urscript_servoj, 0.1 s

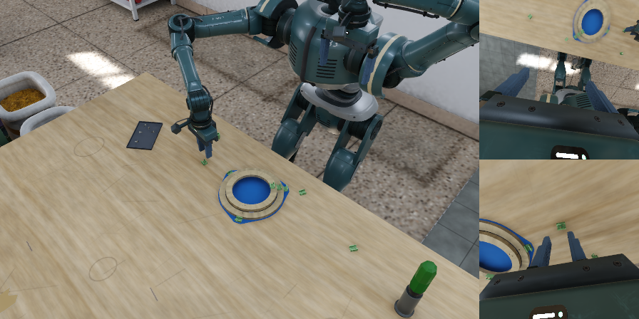R joints 92 37 -108 99 -91 73 70, 460 -157 821, 0 0 -100, -15 -99 0, 33. L joints -8 137 52 109 -32 101 -129, 285 207 1216, 0 0 -100, 0 -100 0, 110. Torso joints 340. Base. Camera 1043 619 1759, -48 -51 -72, -70 71 -3
servoj([1.6015, 0.6513, -1.8825, 1.7333, -1.5922, 1.2770, 1.2296]) # right
rq_move(179) # right
servoj([-0.1367, 2.3927, 0.9123, 1.8951, -0.5584, 1.7672, -2.2453]) # left
rq_move(0) # left
set_torso([0.340])
set_base([0.000, 0.000, 0.0000])

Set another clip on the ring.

servoj([1.5594, 0.6534, -1.8977, 1.7091, -1.6258, 1.2408, 1.2669]) # right
